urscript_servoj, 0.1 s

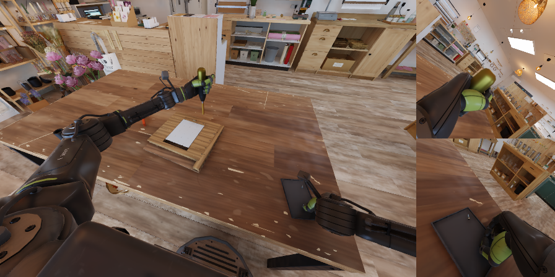R joints 76 63 -111 135 27 -92 139, 373 -281 0, 14 10 -98, 61 -80 0, 0, tips 17 37 106, 19 54 107, 6 43 71, -9 40 63, -20 39 57. L joints 69 45 -74 67 13 31 149, 660 158 272, 7 -99 8, -98 -8 -16, 0, tips 36 -65 102, 20 -35 72, 5 -34 72, -9 -29 68, -21 -28 67. Torso joints 336. Base. Head 17 47. Camera 99 23 545, 65 20 -73, 29 -96 0
servoj([1.3302, 1.1011, -1.9351, 2.3611, 0.4791, -1.6050, 2.4254]) # right
rq_move(255) # right
set_thumb([0.017, 0.037, 0.106]) # right
set_index([0.019, 0.054, 0.107]) # right
set_middle([0.006, 0.043, 0.071]) # right
set_ring([-0.009, 0.040, 0.063]) # right
set_little([-0.020, 0.039, 0.057]) # right
servoj([1.2122, 0.7833, -1.2978, 1.1780, 0.2261, 0.5477, 2.6083]) # left
rq_move(255) # left
set_thumb([0.036, -0.065, 0.102]) # left
set_index([0.020, -0.035, 0.072]) # left
set_middle([0.005, -0.034, 0.072]) # left
set_ring([-0.009, -0.029, 0.068]) # left
set_little([-0.021, -0.028, 0.067]) # left
set_torso([0.336])
set_base([0.000, 0.000, 0.0000])
set_head([0.2937, 0.8160])

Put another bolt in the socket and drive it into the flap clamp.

servoj([1.3276, 1.1037, -1.9374, 2.3613, 0.4756, -1.6022, 2.4261]) # right
rq_move(254) # right
set_thumb([0.018, 0.041, 0.104]) # right
set_index([0.019, 0.050, 0.106]) # right
set_middle([0.006, 0.043, 0.069]) # right
set_ring([-0.010, 0.040, 0.061]) # right
set_little([-0.020, 0.039, 0.054]) # right
servoj([1.2190, 0.7862, -1.3044, 1.1814, 0.2209, 0.5438, 2.6126]) # left
rq_move(254) # left
set_thumb([0.033, -0.070, 0.099]) # left
set_index([0.022, -0.043, 0.054]) # left
set_middle([0.005, -0.045, 0.055]) # left
set_ring([-0.011, -0.044, 0.055]) # left
set_little([-0.022, -0.039, 0.048]) # left
set_base([0.000, 0.000, -0.0001])
set_head([0.2924, 0.8161])
